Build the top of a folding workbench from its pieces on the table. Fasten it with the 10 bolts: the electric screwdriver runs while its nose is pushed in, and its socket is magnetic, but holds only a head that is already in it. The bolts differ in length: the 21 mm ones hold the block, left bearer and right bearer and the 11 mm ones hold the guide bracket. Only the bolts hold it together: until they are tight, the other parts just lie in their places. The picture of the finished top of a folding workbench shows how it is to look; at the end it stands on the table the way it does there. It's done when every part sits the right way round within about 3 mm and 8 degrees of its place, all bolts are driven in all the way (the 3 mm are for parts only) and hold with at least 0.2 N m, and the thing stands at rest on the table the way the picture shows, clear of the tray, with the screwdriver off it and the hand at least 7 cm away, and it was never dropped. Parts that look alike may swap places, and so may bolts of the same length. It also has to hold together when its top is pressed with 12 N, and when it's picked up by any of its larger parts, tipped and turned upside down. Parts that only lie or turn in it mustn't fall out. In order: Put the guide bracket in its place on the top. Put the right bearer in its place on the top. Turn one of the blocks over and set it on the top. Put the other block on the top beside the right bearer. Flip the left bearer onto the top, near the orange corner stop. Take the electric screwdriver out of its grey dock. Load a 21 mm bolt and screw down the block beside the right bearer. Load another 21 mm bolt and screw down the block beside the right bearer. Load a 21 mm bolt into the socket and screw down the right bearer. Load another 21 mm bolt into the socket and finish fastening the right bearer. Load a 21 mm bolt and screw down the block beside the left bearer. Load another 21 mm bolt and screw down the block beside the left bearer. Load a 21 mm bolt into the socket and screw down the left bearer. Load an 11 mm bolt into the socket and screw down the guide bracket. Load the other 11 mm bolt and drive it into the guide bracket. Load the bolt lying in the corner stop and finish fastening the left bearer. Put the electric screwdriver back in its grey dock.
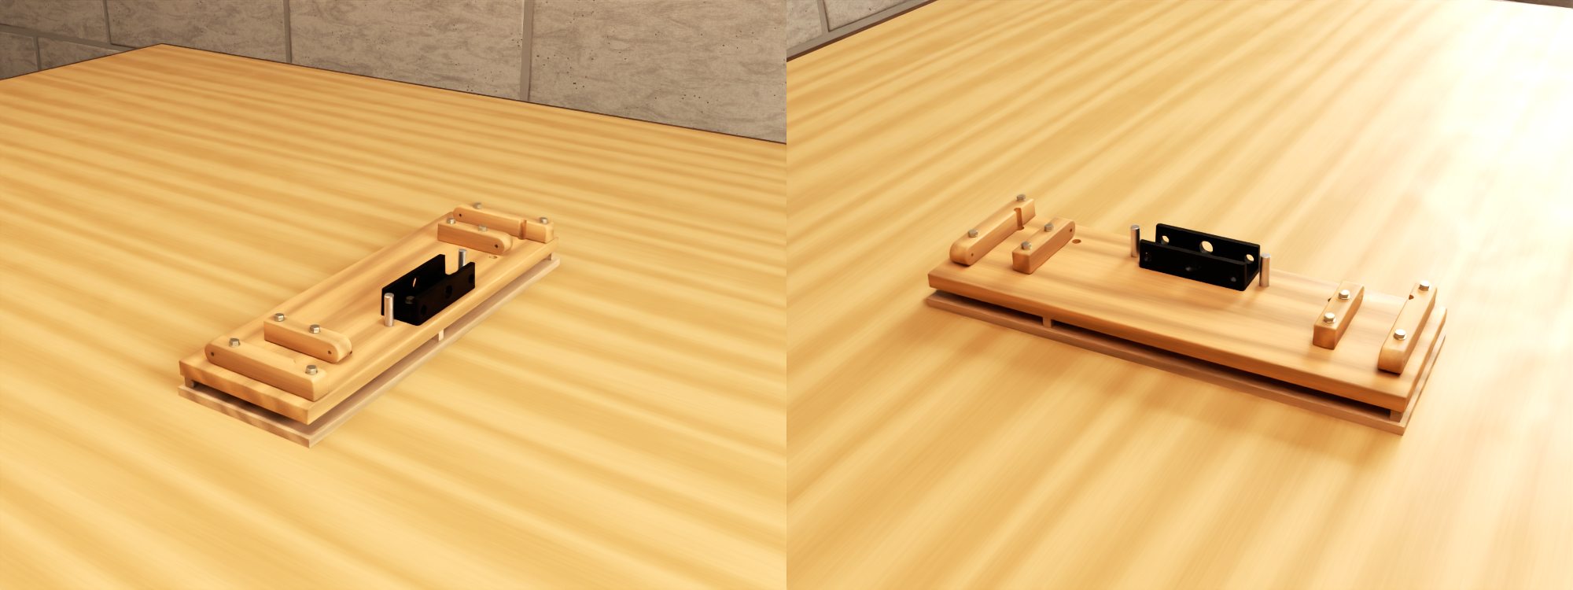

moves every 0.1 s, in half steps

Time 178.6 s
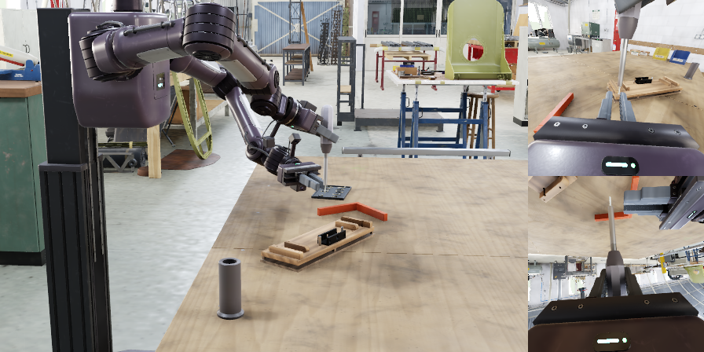C513 R542573670576551540453500588029e472505572 L536605677550515415414498449013e468546784

R493494441500498500500 L504510576524494539500e481432542
R484496424501494498500 L510510576533492548500
R475498413501490498500 L514510576538490552500
R470502407500488500500e407534421 L517512574540486554500
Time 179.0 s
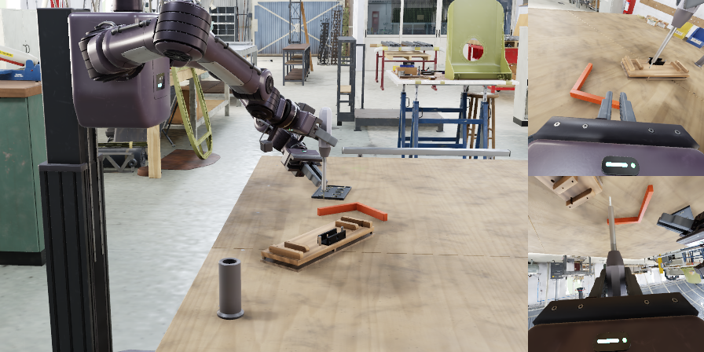C513 R539573655575550543449501586029e459505559 L538608694544550425421482442013e464531793

R469500405500488500500 L521510575540482552500
R469502403500486500500e391540439 L525512577543480549500
R471504403500486500500 L525514577544478547500e560470462
R470508401500488500500e399524469 L523514574545476545500
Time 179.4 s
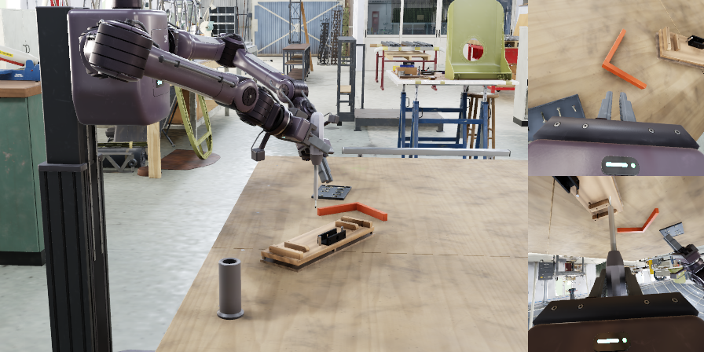C513 R532573633570551551441501581029e434514545 L544611711528583452439477424013e471522789

R469504405502486501500 L519516575547474544500e577480434
R470500407502486501500 L519514573546474539500
R469506409500488500500 L515524574544476534500
R473502416500490500500 L515526565538480526500
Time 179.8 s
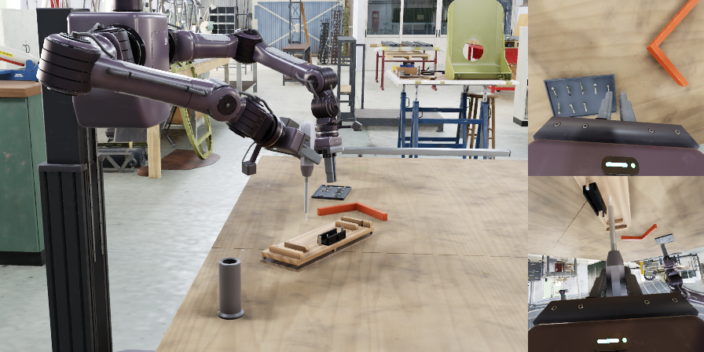C513 R525575612564550558433500574029e413519543 L548615728507599488461491408013e485519774

R476506430500492500500 L512532550524488516500
R483510447 L509536532513494506500
R489516469e491510501 L504532516
R491518487 L499522504
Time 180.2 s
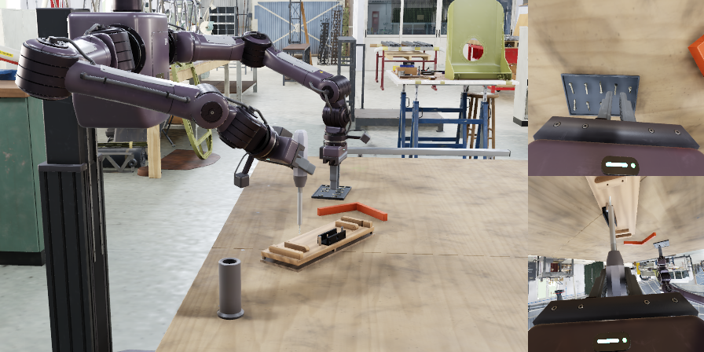C513 R521578600562550560430500572029e405521543 L551622736500600500467500406013e490522766

R495514494500500500500 L497512501
R500508500 L498502499500500500500
R499504504
hold
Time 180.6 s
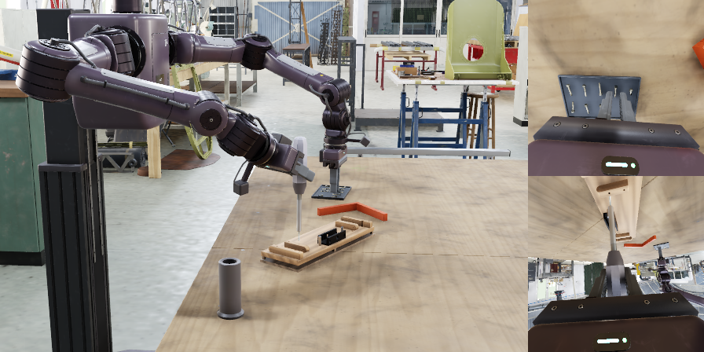C513 R521581599562550560430500572029e406521543 L550624736500600500467500406013e491523766

hold
hold
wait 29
R500498500 L499502502
R501500498 L499510504500498500500
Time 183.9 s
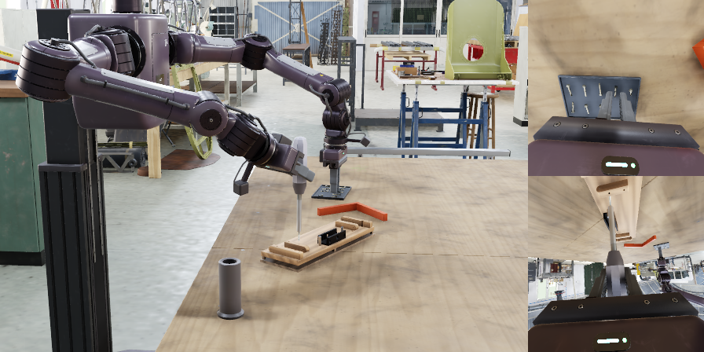C513 R521581599562550560430500572029e406521543 L551624736500600500467500406013e491523766

R501504498 L499514504500496500500
R500504500 L499510502
R500504500 L497506501500500500494
R497506501
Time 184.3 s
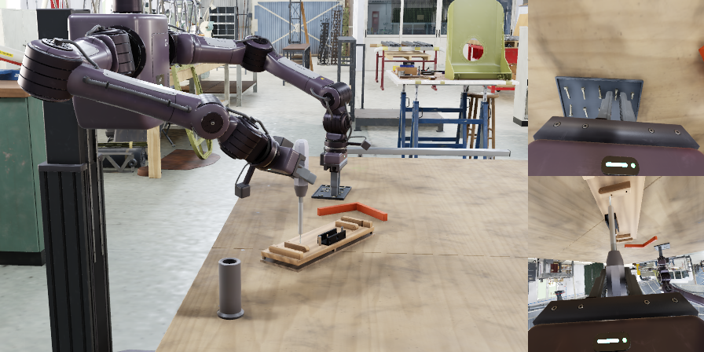C513 R522582598562550560430500572029e407521543 L551626736500600500469500405013e491524765

hold
R497500501
hold
L497502503500500500500
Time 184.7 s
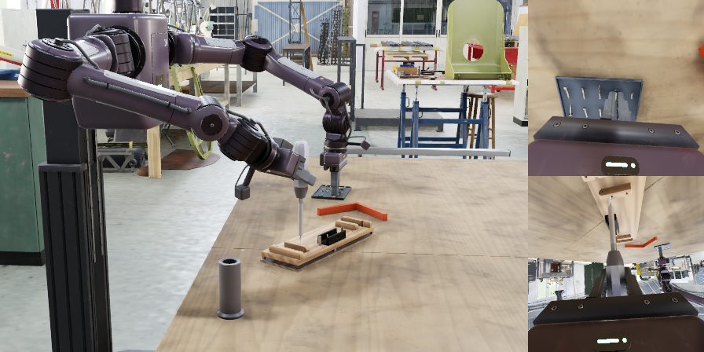C513 R522583598562550560430500572029e407521543 L551626736500600500468500405003e491524765

hold
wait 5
L499502502
R496496505 L502502501
R494492506 L504502499
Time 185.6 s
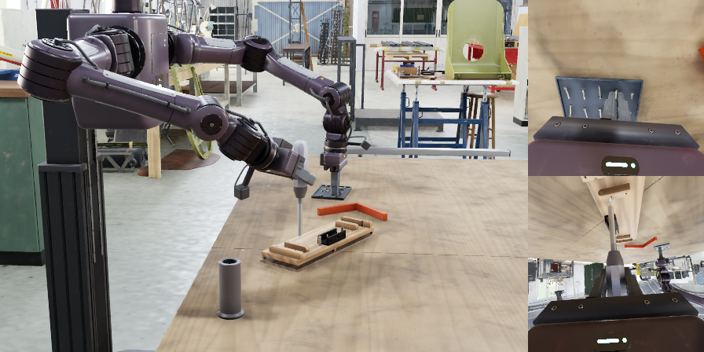C513 R521583599562550560430500572029e407521543 L551626736499600500468500405003e491524764

L504502499
L504502501
hold
R499498502 L502502501500500500495
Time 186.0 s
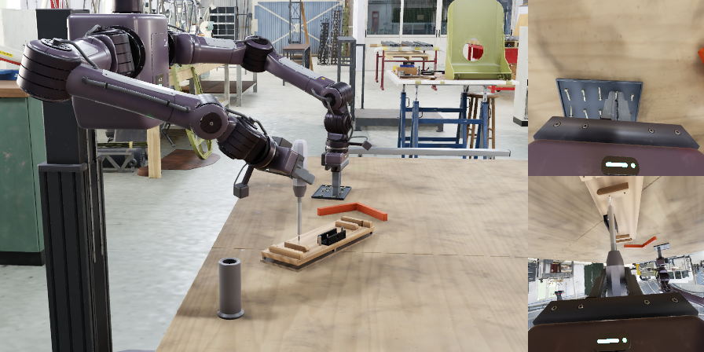C513 R521582599562550560430500572029e407521543 L552626736499600500468500405003e492524764

hold
hold
R497498501
hold
R497500501
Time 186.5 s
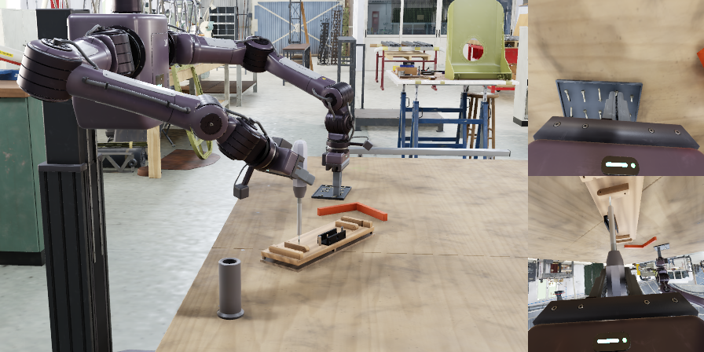C513 R521582599562550560430500572029e407521543 L552626735499600500468500405002e492524763

hold
R499500502
R499500504
hold
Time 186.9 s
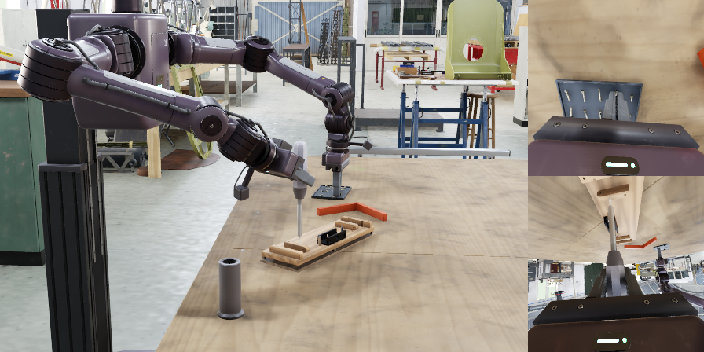C513 R521583599562550560430500572029e407521543 L552626735499600500468500405002e492524763

hold
hold
hold
R497498501
R497504501
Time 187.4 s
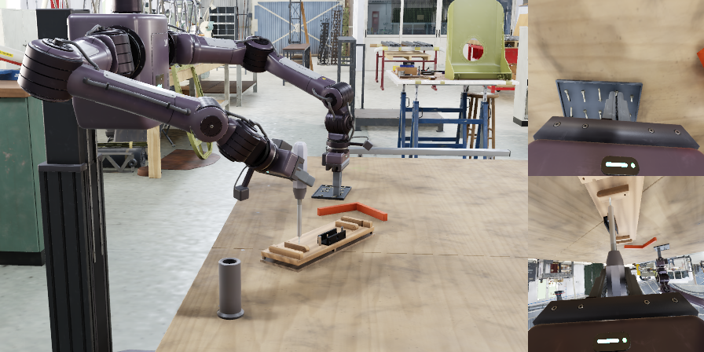C513 R521584599562550560430500572029e407521543 L552626735499600500468500405002e492524763

R497510501
R499508502
R499504502499500502500
R497502501
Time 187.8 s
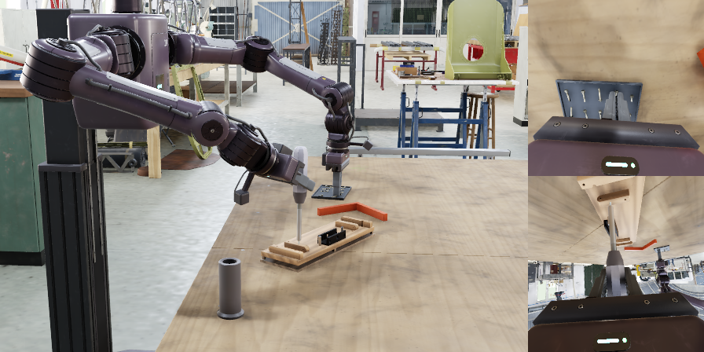C513 R521586599562551560430500572029e408521543 L552626735499600500468500405002e492524763

R497502501
hold
hold
hold
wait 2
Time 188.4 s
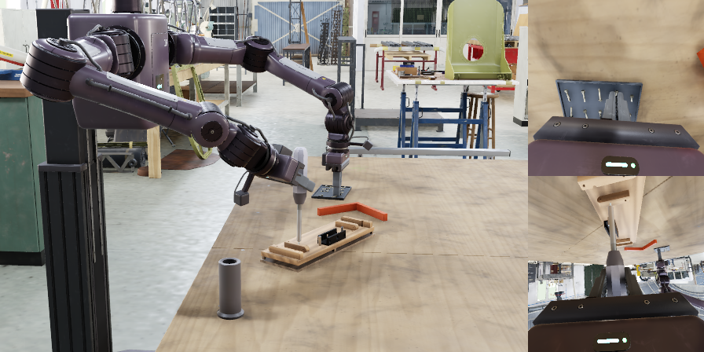C513 R521586599562550560430500572029e408521543 L552626735499600500468500405002e492524763

R497496501
R497494501
R499494502
hold
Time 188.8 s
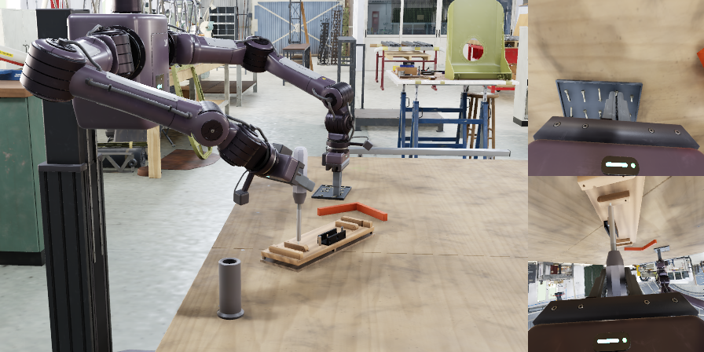C513 R521586599561551560430499572029e408521543 L552626735499600500468500405002e492524763

hold
R499498504
hold
R497500503
